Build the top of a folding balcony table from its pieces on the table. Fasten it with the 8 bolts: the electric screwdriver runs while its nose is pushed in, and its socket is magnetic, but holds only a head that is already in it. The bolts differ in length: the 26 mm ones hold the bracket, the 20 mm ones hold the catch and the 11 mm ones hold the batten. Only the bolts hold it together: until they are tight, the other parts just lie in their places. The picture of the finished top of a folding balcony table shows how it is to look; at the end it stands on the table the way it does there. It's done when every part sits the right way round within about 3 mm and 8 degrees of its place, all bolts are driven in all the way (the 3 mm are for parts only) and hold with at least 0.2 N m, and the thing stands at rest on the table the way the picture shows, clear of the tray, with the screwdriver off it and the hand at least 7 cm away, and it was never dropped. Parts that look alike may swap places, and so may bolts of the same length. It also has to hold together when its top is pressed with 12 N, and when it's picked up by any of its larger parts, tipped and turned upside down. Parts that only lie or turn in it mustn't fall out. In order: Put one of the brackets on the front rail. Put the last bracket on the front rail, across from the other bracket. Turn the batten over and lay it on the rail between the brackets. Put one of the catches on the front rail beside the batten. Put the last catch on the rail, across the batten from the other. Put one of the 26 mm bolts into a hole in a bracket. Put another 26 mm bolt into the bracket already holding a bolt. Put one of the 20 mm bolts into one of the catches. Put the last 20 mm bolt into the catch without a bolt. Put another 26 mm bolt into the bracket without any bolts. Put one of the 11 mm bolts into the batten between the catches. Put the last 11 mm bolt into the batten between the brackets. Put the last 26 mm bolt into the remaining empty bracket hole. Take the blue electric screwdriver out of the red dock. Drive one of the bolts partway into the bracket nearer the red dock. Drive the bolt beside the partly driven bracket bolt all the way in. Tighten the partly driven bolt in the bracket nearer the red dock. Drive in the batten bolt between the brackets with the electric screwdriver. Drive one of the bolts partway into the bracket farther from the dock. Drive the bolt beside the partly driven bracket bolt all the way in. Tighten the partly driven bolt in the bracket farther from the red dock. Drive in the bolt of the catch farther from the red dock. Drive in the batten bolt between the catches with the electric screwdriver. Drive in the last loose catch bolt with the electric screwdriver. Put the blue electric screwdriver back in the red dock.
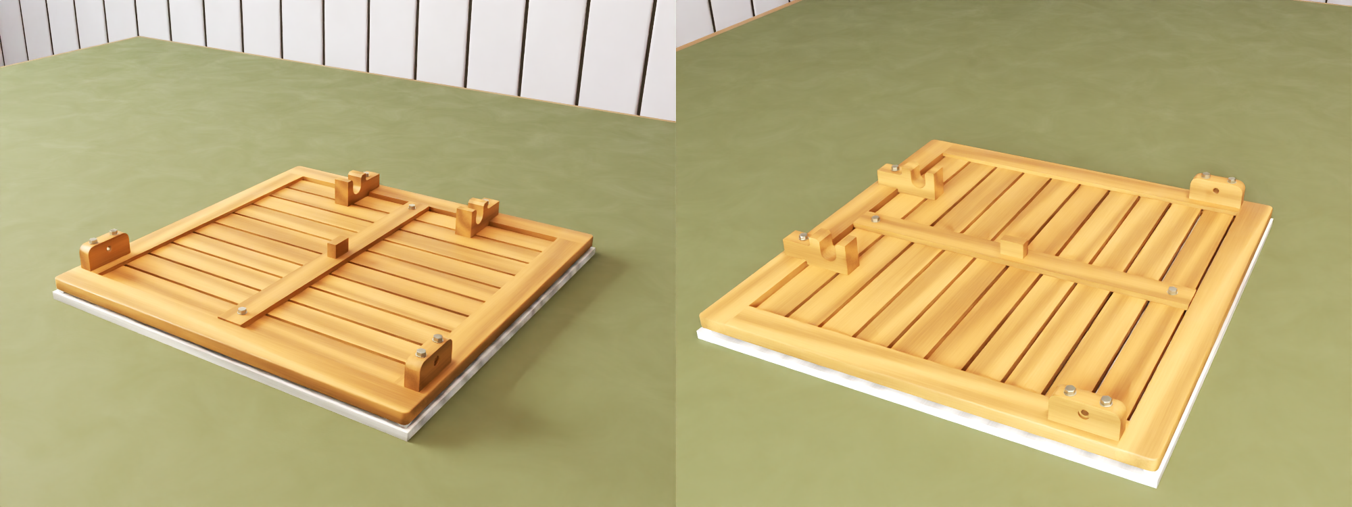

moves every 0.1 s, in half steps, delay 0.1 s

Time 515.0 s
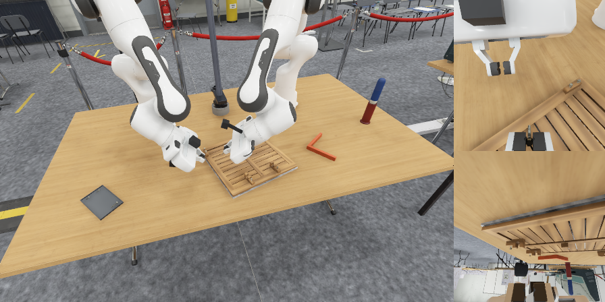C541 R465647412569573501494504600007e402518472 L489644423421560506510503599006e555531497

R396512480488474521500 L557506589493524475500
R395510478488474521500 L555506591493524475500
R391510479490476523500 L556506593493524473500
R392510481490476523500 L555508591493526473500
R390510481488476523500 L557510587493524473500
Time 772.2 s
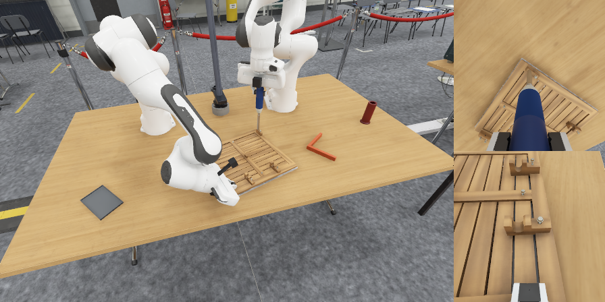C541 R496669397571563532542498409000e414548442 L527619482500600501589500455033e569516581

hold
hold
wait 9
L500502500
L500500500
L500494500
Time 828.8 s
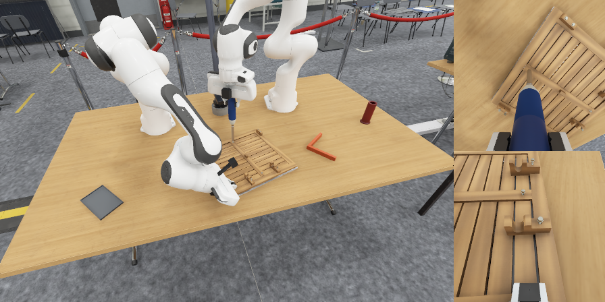C541 R496669397571563532542498409000e414548442 L496621464500600500589500455033e559511546

L500506498
L500506500
L500506500
L500504500
hold
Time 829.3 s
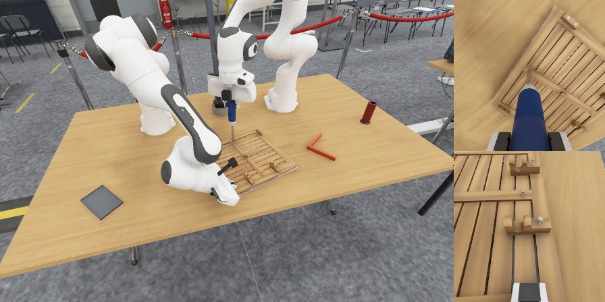C541 R496669397571563532542498409000e414548442 L496622464500600501589501455033e559511544

hold
hold
hold
hold
hold
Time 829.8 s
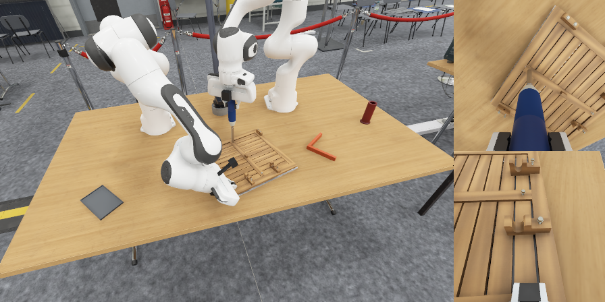C541 R496669397571563532542498409000e414548442 L496622464500600501589501455033e559511544

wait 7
L500506500
L500508500
L500508500
L502508500
hold
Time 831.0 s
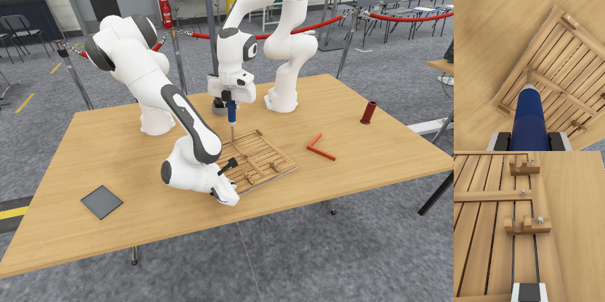C541 R496669397571563532542498409000e414548442 L496623464500600501589500455033e559511544

hold
hold
hold
L500506502
L500508502
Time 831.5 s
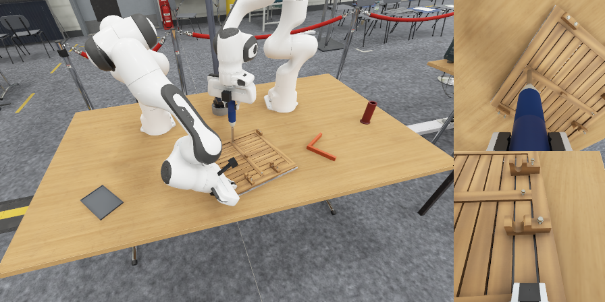C541 R496669397571563532542498409000e414548442 L496623464500600501589501455033e559511543

L500508500
hold
hold
L502508500
hold
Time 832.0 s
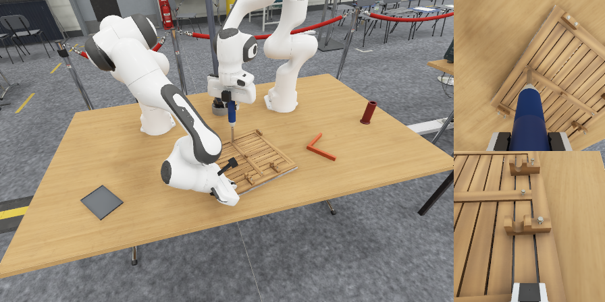C541 R496669397571563532542498409000e414548442 L496623464500600501589500455033e559511543

hold
hold
L500506502
hold
hold
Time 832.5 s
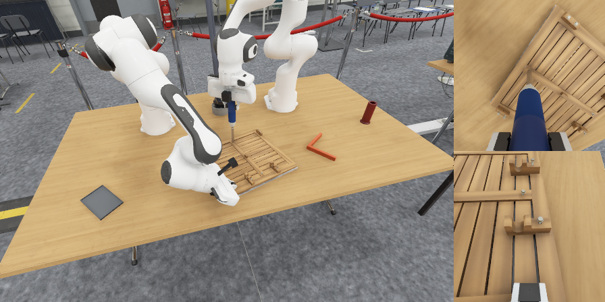C541 R496669397571563532542498409000e414548442 L496623464500600501589501455033e559511543

hold
L502508500
hold
hold
L500506500
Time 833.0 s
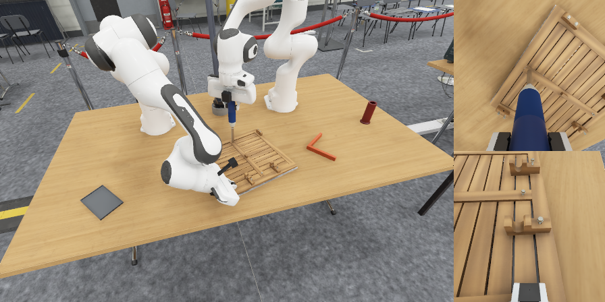C541 R496669397571563532542498409000e414548442 L496624464500600501589501455033e559511543

hold
hold
hold
hold
L500508500
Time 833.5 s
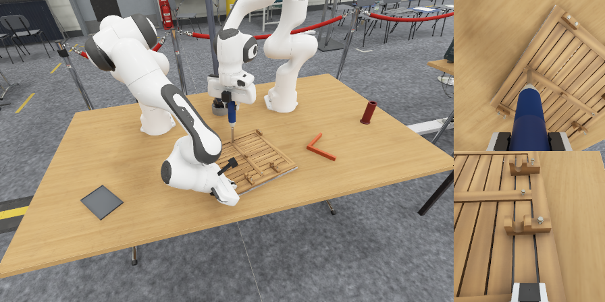C541 R496669397571563532542498409000e414548442 L496624464500600501589501455033e559511543

hold
hold
hold
hold
hold
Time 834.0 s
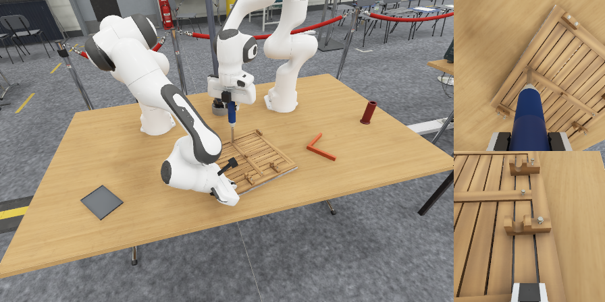C541 R496669397571563532542498409000e414548442 L496624464500600501589500455033e559511543

hold
hold
hold
hold
hold
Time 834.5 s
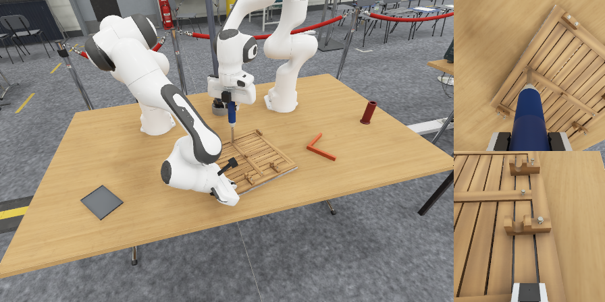C541 R496669397571563532542498409000e414548442 L496624464500600501589500455033e559511543

hold
L502506500
hold
hold
hold
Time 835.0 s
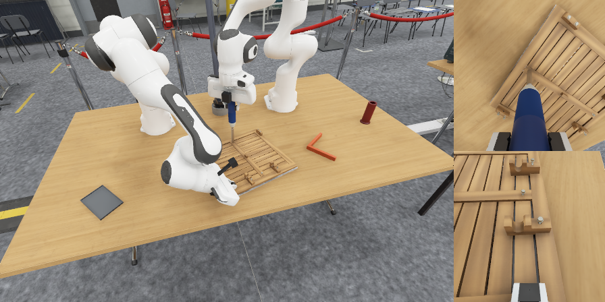C541 R496669397571563532542498409000e414548442 L496624464500600501589501455033e559511543

hold
hold
hold
hold
hold
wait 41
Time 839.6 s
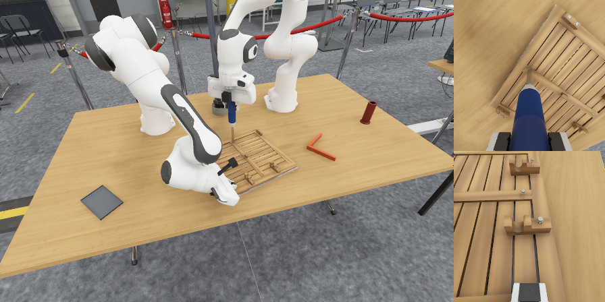C541 R496669397571563532542498409000e414548442 L496624464500600501589501455033e559511543

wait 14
L500504502
L500500502
L500496500
L500490500
L500482500
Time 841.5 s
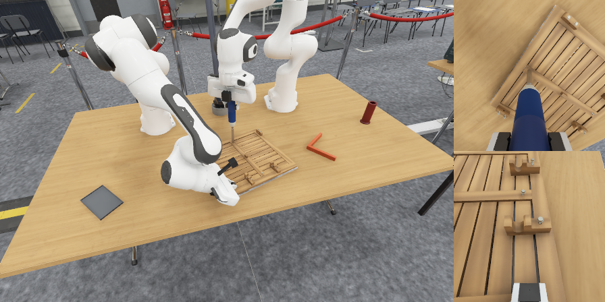C541 R496669397571563532542498409000e414548442 L496623464500600501589501455033e559511543

L498470498
L493462493
L482460486
L465464475
L446472461
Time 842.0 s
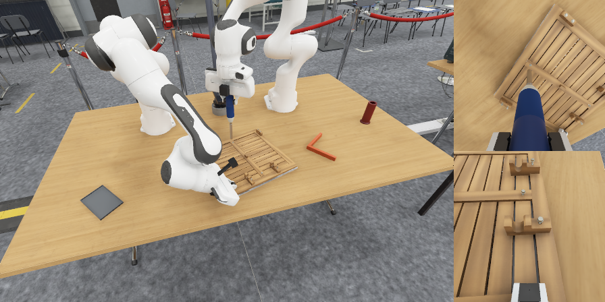C541 R496669397571563532542498409000e414548442 L494615462500600500589500455033e559511546

L429480449
L418484442
L414486442
L422490447
L439498458
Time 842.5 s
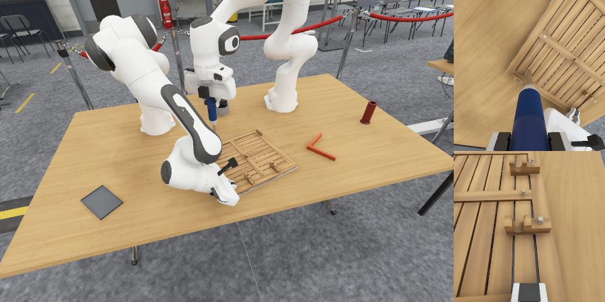C541 R496669397571563532542498409000e414548442 L474611449501600500589500455033e556515527

L457506470
L472508481
L483504490
hold
L498500500
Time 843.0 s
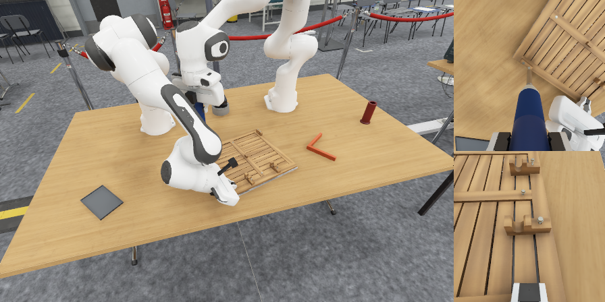C541 R496669397571563532542498409000e414548442 L466612442500600500589500455033e552520515

hold
hold
hold
hold
hold
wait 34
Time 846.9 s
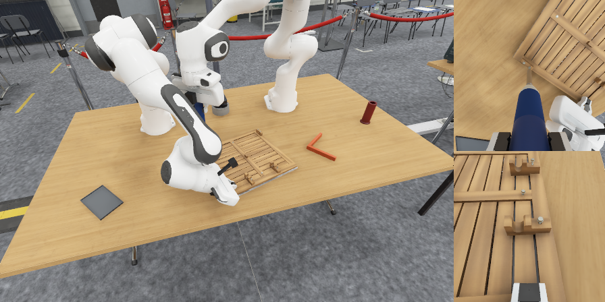C541 R496669397571563532542498409000e414548442 L465612443500600500589500455033e552520515

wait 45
L500502500
L502508502
L502514502
L502514502
L500512502
L500510502
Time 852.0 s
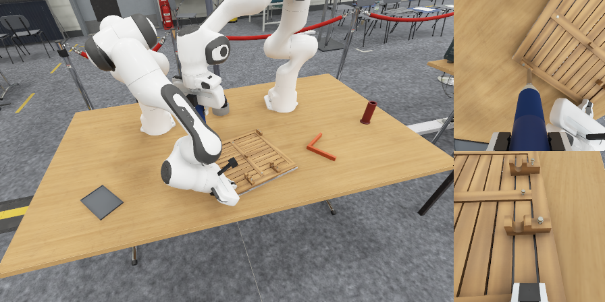C541 R496669397571563532542498409000e414548442 L466615443500600500589500455033e552520514

L500508500
L500508500
L500506500
L500506500
L500504500
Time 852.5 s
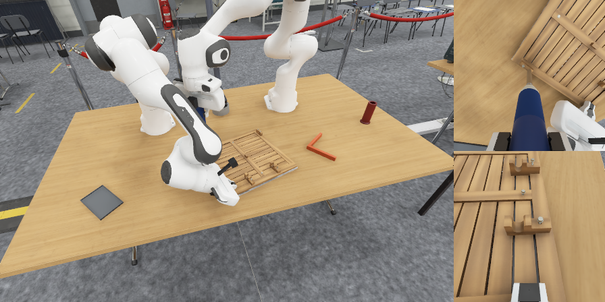C541 R496669397571563532542498409000e414548442 L466617443500600500589500455033e552521513

L500506500
hold
hold
hold
hold
hold
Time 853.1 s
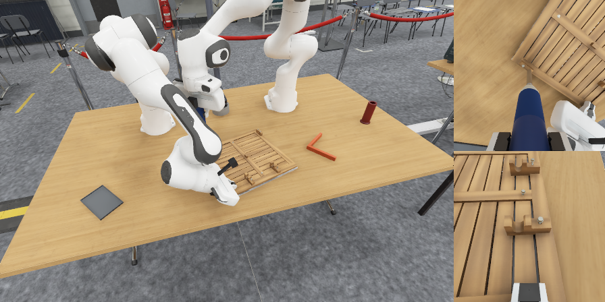C541 R496669397571563532542498409000e414548442 L466617443500600500589500455033e551521513

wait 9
L500504500
L500502502
L500500502
hold
L502504500
L502506500
L500508500
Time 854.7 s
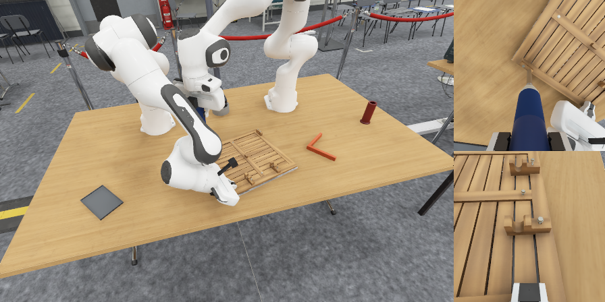C541 R496669397571563532542498409000e414548442 L466617443500600500589500455033e552521513

L500508500
L500508500
L502508500
hold
hold
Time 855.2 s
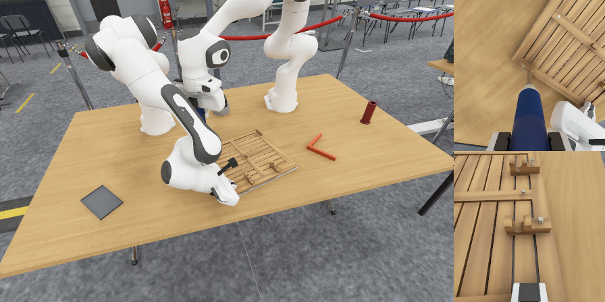C541 R496669397571563532542498409000e414548442 L466618443500600500589500455033e551521513

hold
hold
hold
hold
hold
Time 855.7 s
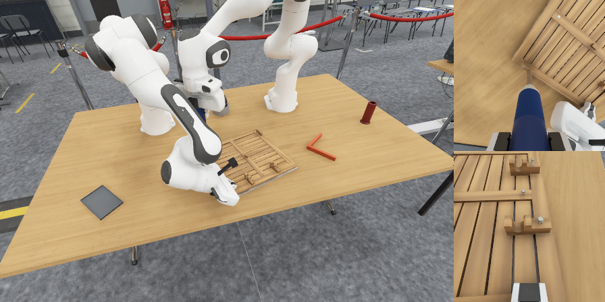C541 R496669397571563532542498409000e414548442 L466618443500600500589500455033e552521513

hold
L500508500
hold
hold
hold
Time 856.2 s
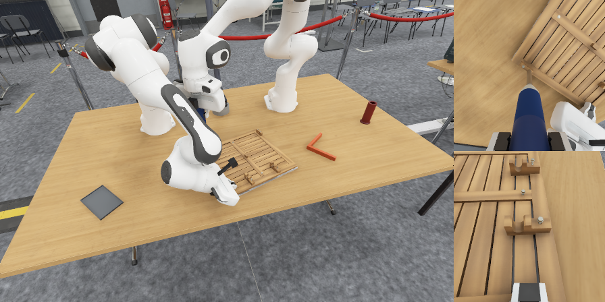C541 R496669397571563532542498409000e414548442 L466618443500600500589500455033e551521513

L502508500
hold
hold
hold
hold
